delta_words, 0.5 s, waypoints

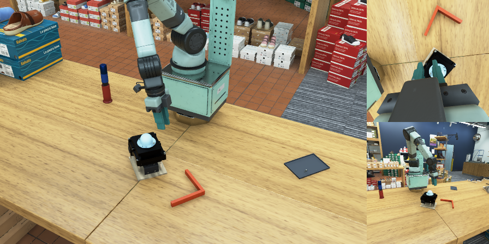R -75 765 1101, 17 98 -8, -43 0 -90, 24. Camera 973, 0 57 82, 100 0 0

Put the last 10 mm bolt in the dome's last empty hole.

R right 189 down 1 near 27 tipaway 4 ccw 20 tipleft 13
